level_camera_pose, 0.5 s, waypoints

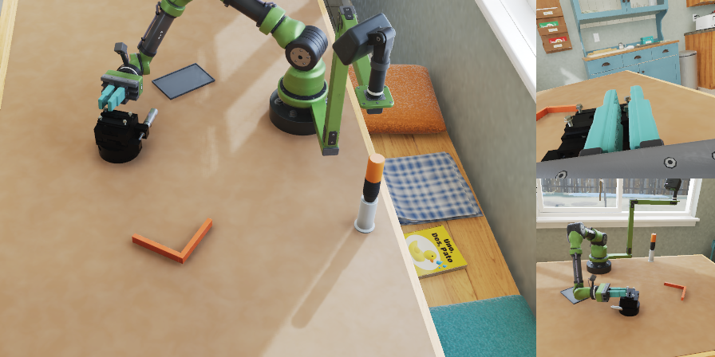R -341 1232 1494, -25 -15 -96, -97 -1 25, 13. Camera 1354, 3 70 71, 100 -4 0
R415808624475485404403499525013

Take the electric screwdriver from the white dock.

R418798615483491402402490518013
